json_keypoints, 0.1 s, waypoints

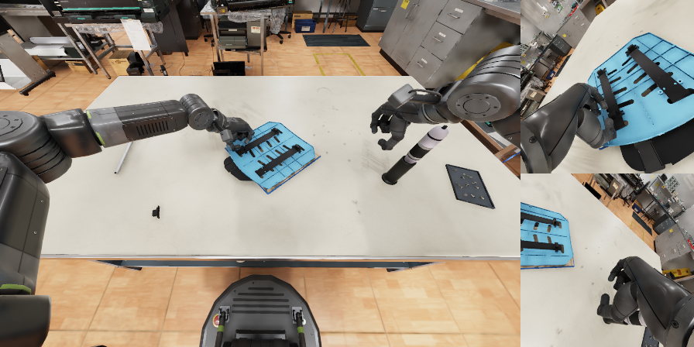R 499 -299 932, 0 0 -100, 100 0 0, 16, tips 17 26 106, 17 69 108, 6 43 74, -10 40 66, -21 39 60. L 610 72 794, 4 -5 -100, -67 74 -7, 9, tips 17 -30 107, 18 -64 108, 6 -43 74, -10 -41 65, -22 -39 60. Base. Camera 158 0 1250, 59 1 -81, 1 -100 0
{"right": {"points": [499.6, -299.9, 1052.5, 481.6, -299.4, 932.5, 517.3, -299.4, 932.4], "thumb": [16.8, 25.5, 106.1], "index": [17.1, 68.9, 107.7], "middle": [6.0, 43.4, 74.0], "ring": [-10.2, 40.1, 65.8], "little": [-21.2, 38.8, 59.5]}, "left": {"points": [605.1, 78.2, 914.0, 600.6, 83.1, 793.3, 620.0, 61.5, 795.3], "thumb": [17.4, -29.8, 106.6], "index": [17.8, -64.4, 108.1], "middle": [6.1, -43.4, 74.0], "ring": [-10.4, -41.4, 64.6], "little": [-21.7, -39.1, 59.5]}, "base": [0.0, 0.0, 0.000]}

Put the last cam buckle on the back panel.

{"right": {"points": [499.2, -298.5, 1052.4, 481.4, -299.1, 932.4, 517.6, -299.1, 932.5], "thumb": [16.7, 25.5, 106.1], "middle": [5.7, 43.6, 73.1], "ring": [-10.3, 39.9, 65.0], "little": [-21.8, 39.5, 58.7]}, "left": {"points": [608.1, 82.2, 924.9, 604.4, 86.3, 804.1, 624.1, 64.6, 806.3], "thumb": [17.5, -29.3, 106.3], "index": [17.8, -64.3, 108.0], "middle": [6.3, -43.4, 74.1], "ring": [-10.4, -40.4, 65.4], "little": [-21.5, -39.3, 59.7]}, "base": [0.1, 0.0, 0.000]}
